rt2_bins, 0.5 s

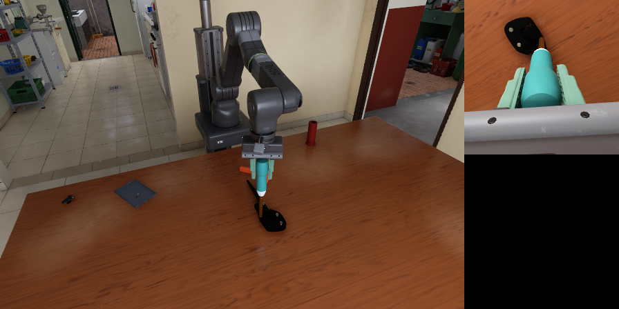R 705 -94 199, -1 0 -100, -43 -90 0, 37. Base. Camera 1305 -374 703, -80 25 -55, 33 94 -4

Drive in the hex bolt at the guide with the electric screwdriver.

0 128 128 124 128 128 128 252 128 128 128
